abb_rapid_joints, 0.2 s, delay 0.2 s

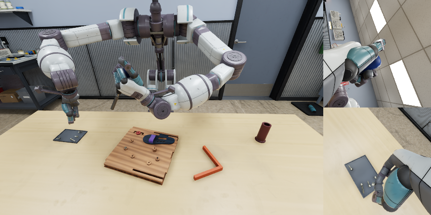R joints 105 58 -97 99 81 -94 -162, 675 -397 103, 36 5 -93, -83 -43 -34, 0, tips 24 48 133, 28 67 135, 9 55 79. L joints 91 30 -91 87 57 62 129, 706 -84 426, -46 -51 72, -87 43 -25, 0, tips 86 -117 98, 31 -43 89, 7 -42 75. Torso joints 468. Base. Camera 1233 127 550, -85 -9 -52, -8 100 -3
T_ROB_R: MoveAbsJ [104.6,58.1,-97.0,99.0,81.4,-93.8,-161.6], vmax, fine, tool0;
T_ROB_R: g_MoveTo 0.0;
T_ROB_R: Set_thumb [24.2,48.2,133.0];
T_ROB_R: Set_index [27.8,66.6,135.3];
T_ROB_R: Set_middle [8.9,55.4,79.0];
T_ROB_L: MoveAbsJ [90.8,29.7,-91.2,87.1,56.5,62.3,129.2], vmax, fine, tool0;
T_ROB_L: g_MoveTo 0.0;
T_ROB_L: Set_thumb [85.9,-117.0,97.6];
T_ROB_L: Set_index [30.9,-43.1,89.3];
T_ROB_L: Set_middle [7.5,-42.1,74.7];
Set_torso [468.1];
Set_base [0.0,0.0,0.0];

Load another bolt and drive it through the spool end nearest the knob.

T_ROB_R: MoveAbsJ [105.4,60.2,-98.7,107.9,70.2,-87.1,-165.4], vmax, fine, tool0;
T_ROB_R: Set_thumb [24.5,51.9,131.7];
T_ROB_R: Set_index [28.1,61.4,132.2];
T_ROB_R: Set_middle [8.9,55.4,78.9];
T_ROB_L: MoveAbsJ [90.8,29.7,-91.3,87.0,56.4,62.4,129.2], vmax, fine, tool0;
T_ROB_L: Set_thumb [83.8,-118.2,98.2];
T_ROB_L: Set_index [31.8,-43.9,83.3];
T_ROB_L: Set_middle [7.7,-45.5,69.9];
Set_base [-0.1,-0.1,0.0];
